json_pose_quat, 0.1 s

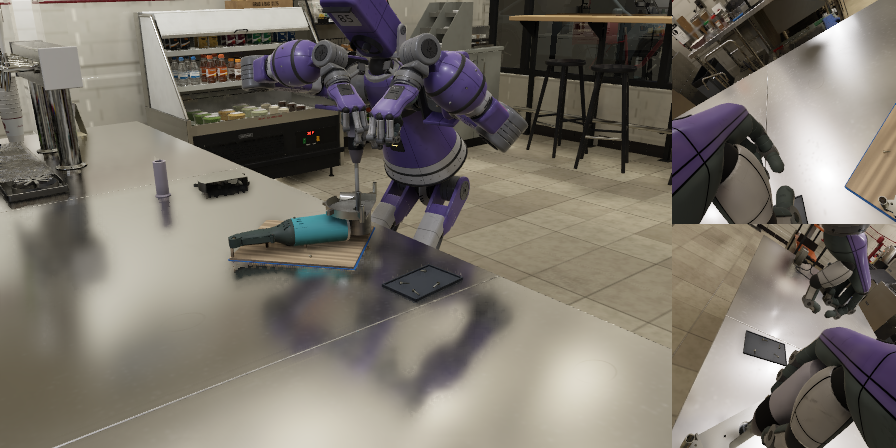R 454 166 243, 1 6 -100, 51 86 6, 29, tips 16 23 125, 25 66 125, 7 67 125, -10 43 55. L 558 326 260, 0 -1 -100, -100 0 0, 7, tips 17 -31 107, 18 -63 108, 6 -43 74, -10 -40 66. Base. Camera 1630 1075 572, -72 -60 -34, -63 77 -2
{"right": {"position": [0.454, 0.166, 0.243], "rotation": [0.005, -0.265, -0.964, -0.031], "gripper": 0.029, "thumb": [0.016, 0.023, 0.125], "index": [0.025, 0.066, 0.125], "middle": [0.007, 0.067, 0.125], "ring": [-0.010, 0.043, 0.055]}, "left": {"position": [0.558, 0.326, 0.260], "rotation": [0.004, 0.706, -0.708, 0.002], "gripper": 0.007, "thumb": [0.017, -0.031, 0.107], "index": [0.018, -0.063, 0.108], "middle": [0.006, -0.043, 0.074], "ring": [-0.010, -0.040, 0.066]}, "base": [0.000, 0.000, 0.000]}

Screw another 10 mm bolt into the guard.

{"right": {"position": [0.454, 0.166, 0.244], "gripper": 0.014, "thumb": [0.019, 0.053, 0.115], "index": [0.022, 0.050, 0.120], "middle": [0.006, 0.055, 0.121]}, "left": {"position": [0.558, 0.326, 0.261], "gripper": 0.008, "index": [0.017, -0.063, 0.108], "middle": [0.006, -0.044, 0.073]}}
